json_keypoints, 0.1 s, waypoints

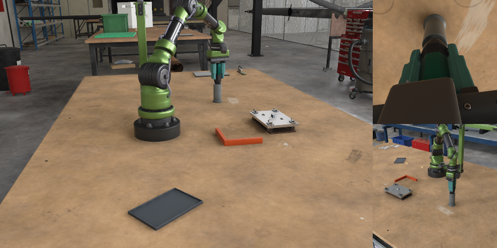R 321 393 887, 0 0 -100, 97 26 0, 34. Camera -70 -1216 1199, 14 94 -32, 99 -15 -2
{"arm": {"points": [321.1, 393.0, 1006.6, 294.3, 386.1, 886.7, 346.9, 399.9, 886.5]}}

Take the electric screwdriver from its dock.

{"arm": {"points": [319.9, 393.4, 1017.3, 310.0, 390.9, 897.3, 329.4, 396.0, 897.2]}}
